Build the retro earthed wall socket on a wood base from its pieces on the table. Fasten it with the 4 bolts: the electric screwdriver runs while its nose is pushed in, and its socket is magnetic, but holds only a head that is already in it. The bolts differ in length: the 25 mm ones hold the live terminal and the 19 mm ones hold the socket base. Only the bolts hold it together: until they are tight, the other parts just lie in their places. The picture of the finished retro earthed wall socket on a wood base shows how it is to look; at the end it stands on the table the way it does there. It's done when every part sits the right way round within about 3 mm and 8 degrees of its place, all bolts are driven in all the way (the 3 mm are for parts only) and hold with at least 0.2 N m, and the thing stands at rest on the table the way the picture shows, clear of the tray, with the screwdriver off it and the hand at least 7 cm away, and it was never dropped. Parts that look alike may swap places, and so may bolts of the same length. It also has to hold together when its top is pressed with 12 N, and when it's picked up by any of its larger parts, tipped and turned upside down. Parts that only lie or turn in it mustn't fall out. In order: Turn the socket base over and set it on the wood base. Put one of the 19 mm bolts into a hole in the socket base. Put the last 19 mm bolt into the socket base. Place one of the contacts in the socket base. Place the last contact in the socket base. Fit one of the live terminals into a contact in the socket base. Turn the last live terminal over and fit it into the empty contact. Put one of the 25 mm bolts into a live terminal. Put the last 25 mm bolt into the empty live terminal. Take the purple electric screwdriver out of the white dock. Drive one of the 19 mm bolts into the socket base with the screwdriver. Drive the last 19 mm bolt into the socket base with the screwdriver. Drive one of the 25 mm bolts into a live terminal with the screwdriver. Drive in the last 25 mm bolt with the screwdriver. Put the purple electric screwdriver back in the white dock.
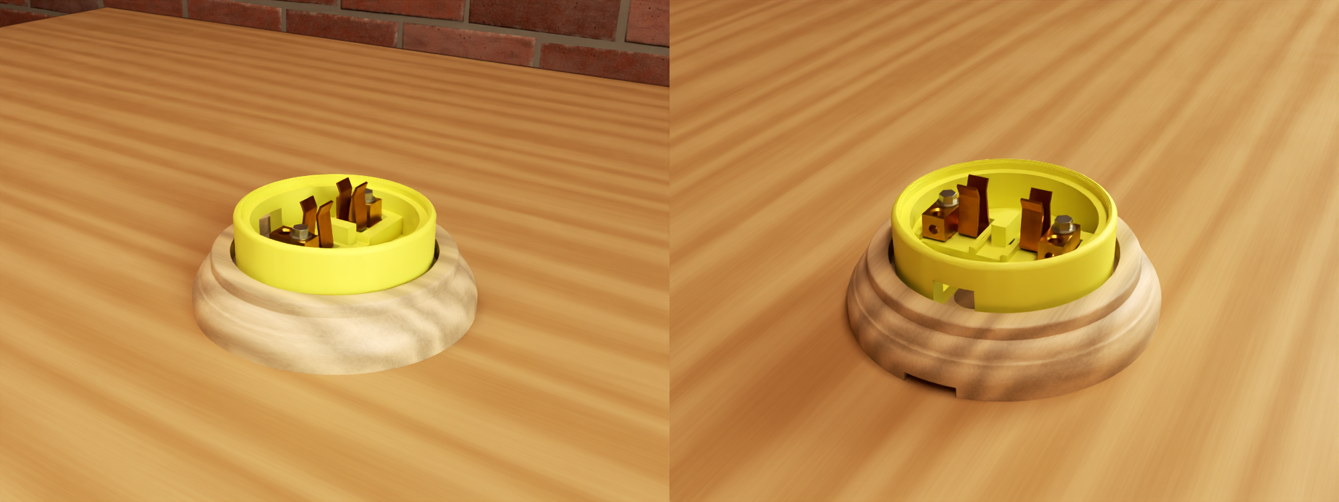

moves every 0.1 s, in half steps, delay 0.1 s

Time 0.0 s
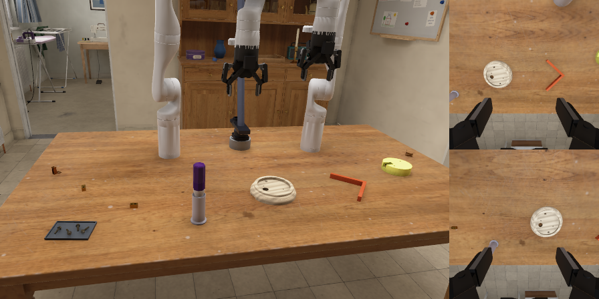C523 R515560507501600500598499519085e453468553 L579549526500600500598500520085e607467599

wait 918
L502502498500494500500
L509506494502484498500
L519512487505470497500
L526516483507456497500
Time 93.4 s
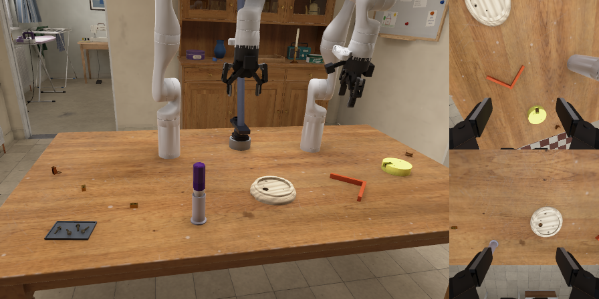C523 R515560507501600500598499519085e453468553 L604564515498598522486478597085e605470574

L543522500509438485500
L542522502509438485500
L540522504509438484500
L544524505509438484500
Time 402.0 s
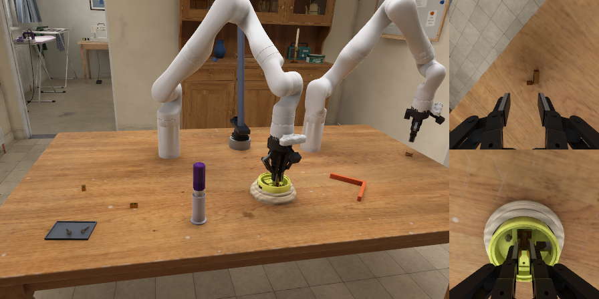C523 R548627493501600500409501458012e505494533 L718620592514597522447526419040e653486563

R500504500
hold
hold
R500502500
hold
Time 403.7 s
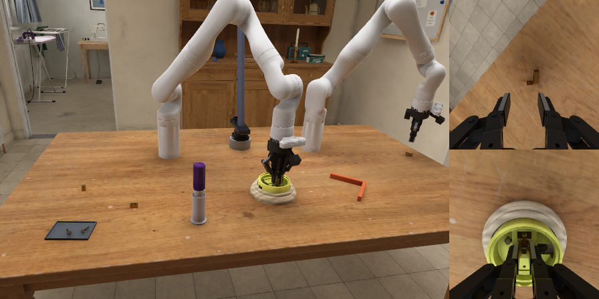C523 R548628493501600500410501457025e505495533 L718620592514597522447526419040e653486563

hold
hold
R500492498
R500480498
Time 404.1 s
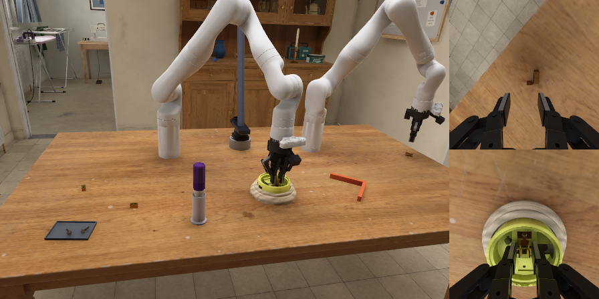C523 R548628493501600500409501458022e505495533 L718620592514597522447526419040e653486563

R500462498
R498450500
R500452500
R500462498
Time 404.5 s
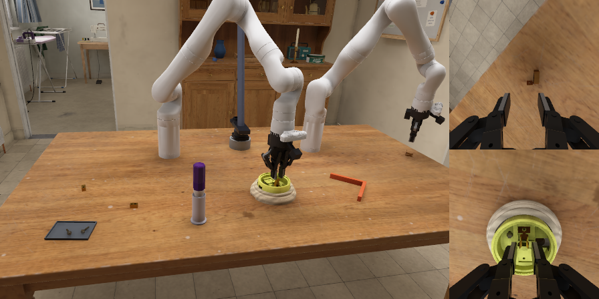C523 R548620493501600500409501458022e501491536 L718620592514597522447526419040e653486563

R500482502
R500492500
hold
R500500500
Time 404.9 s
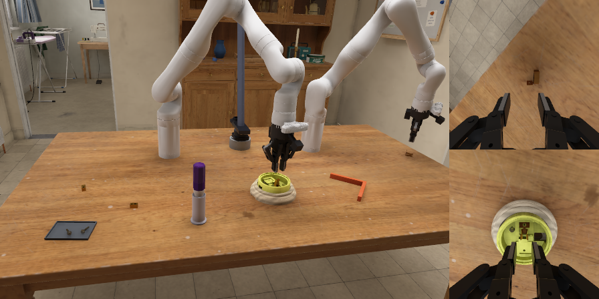C523 R548616493501600500409501458022e500490536 L718620592514597522447526419040e653486563

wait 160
L498504500
L494518499
L490536500500500500503
L485552503
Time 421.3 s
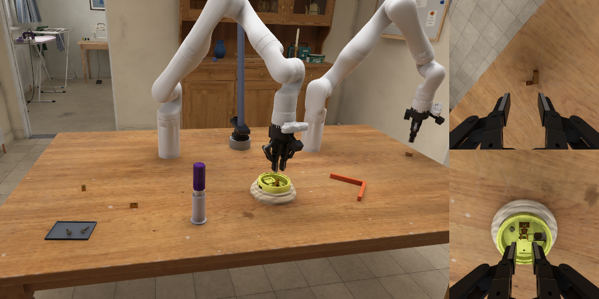C523 R548616493501600500409501458022e500490536 L717623592514597522448526419040e655488562

L485558505
L490554508500500502495
L499540506
L503526505
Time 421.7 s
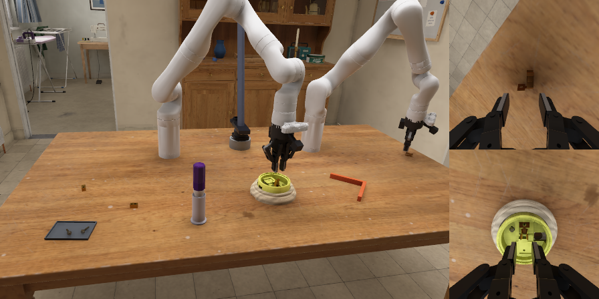C523 R548616493501600500409501458022e500490536 L715635593513597522447526419038e662493561

L501518504
L501512504
L500510500
hold
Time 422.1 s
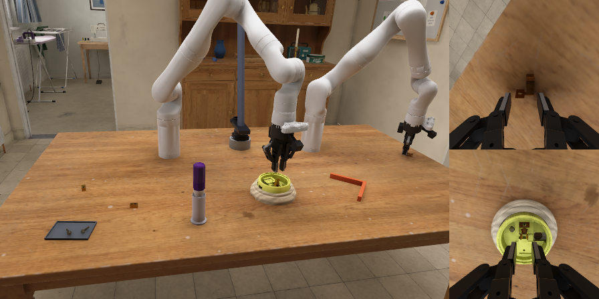C523 R548616493501600500409501458022e500490536 L715638594513597522447525419038e665495562

L500500500
hold
hold
hold
hold
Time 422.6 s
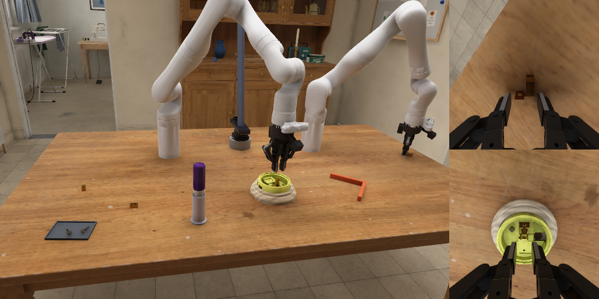C523 R548616493501600500409501458022e500490536 L715638594513597522447525419038e665495562

L500500500
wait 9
L500500500500500500462
hold
hold
hold
hold
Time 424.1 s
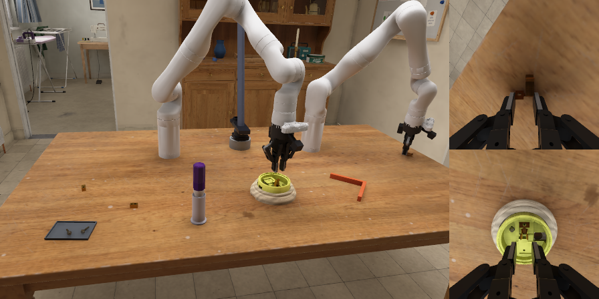C523 R548616493501600500409501458022e500490536 L715638594513597522447525419025e665495562

L500494500
L500482500
L500466500
L500456500
L500458500
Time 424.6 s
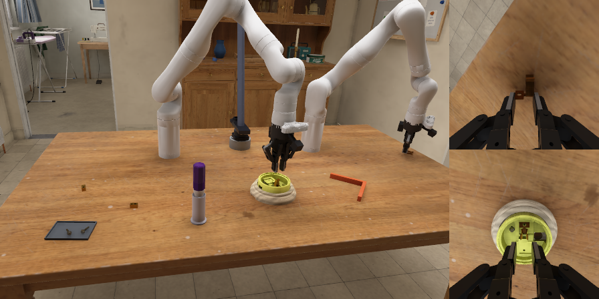C523 R548616493501600500409501458022e500490536 L715633594513597522447525419025e660491563

L500466500
L500480500
hold
hold
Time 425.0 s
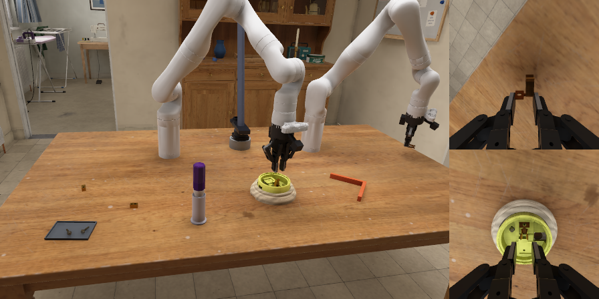C523 R548616493501600500409501458022e500490536 L715627594513597522447525419025e657488564

hold
hold
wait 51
L491498492498502500500
L480496480498508502500
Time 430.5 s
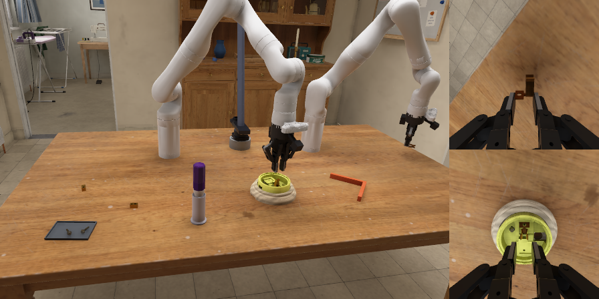C523 R548616493501600500409501458022e500490536 L715627594513597521447525419025e657488564

L465492462497514504500
L450486445497520505500
L436484432497524505500
L429484427495528507500
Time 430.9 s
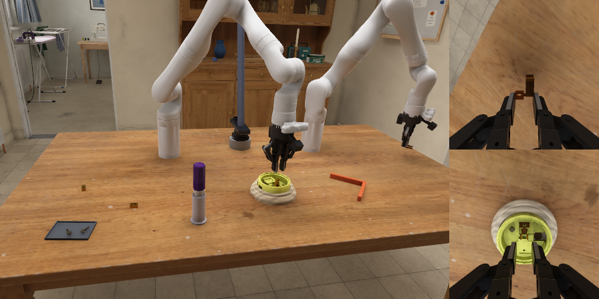C523 R548616493501600500409501458022e500490536 L703624581513598516434521428025e648483564

L427482424495530507500
L430480423494530509500
L435480418494532509500
L440482414494534509500
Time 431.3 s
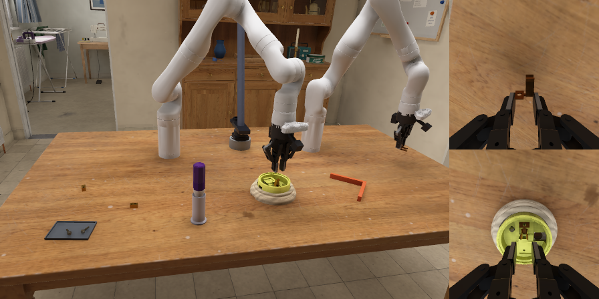C523 R548616493501600500409501458022e500490536 L688620565510599510418514445025e636478566

L442482411494536511500
L444482411494536511500
L444480413492538511500
L437480416492538511500e474490507
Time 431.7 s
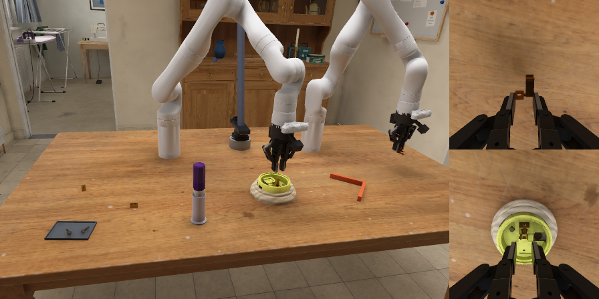C523 R548616493501600500409501458022e500490536 L677617548506600504406507465025e630475568

L428480420492536511500
L424480424492536511500
L420478431492538511500
L414480438492538511500
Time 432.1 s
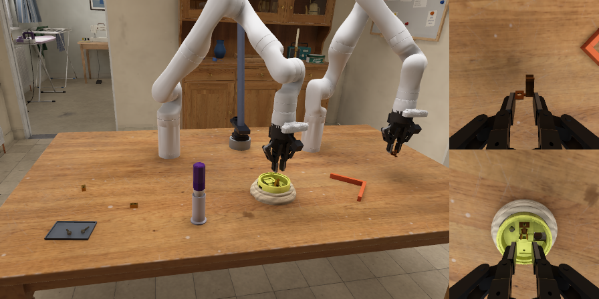C523 R548616493501600500409501458022e500490536 L661612533499600498400499492025e624473570

L412482442492536511500
L411482444492536511500
R499496496503500496500 L410480449494536511500
R500490492508500489500 L407480455494536509500
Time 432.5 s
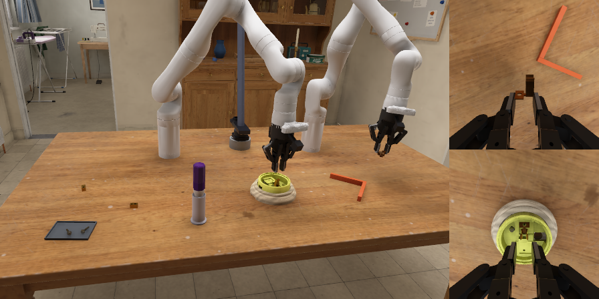C523 R548616493502600501409502458022e500490536 L643608521491599494402492519025e621472572

R498480481515500478500 L405480456492536509500
R496472477523500468505 L403480454492536511500
R494466468528500461500 L405478453492534511500
R495462466531500457500 L409480455494532509500
